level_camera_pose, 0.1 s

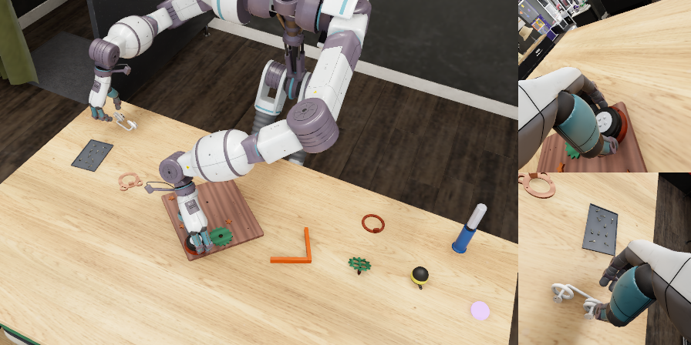R -501 1318 1554, 21 93 30, -57 36 -73, 35, tips 21 30 153, 30 85 154, 6 86 155. L -132 1347 978, 6 100 2, -54 2 84, 58, tips 21 -19 153, 29 -98 155, 6 -98 154. Base. Camera 2149, 4 72 69, 100 -5 0
R375829638521593530443536427035t500500500i500500500m500500500 L467837494506600502446502584058t500500500i500500500m500500500 B500500500

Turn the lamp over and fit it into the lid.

R375829638521593530443536427034i500499500 L467837495501600500446501584043t500492499i500504499m500502499
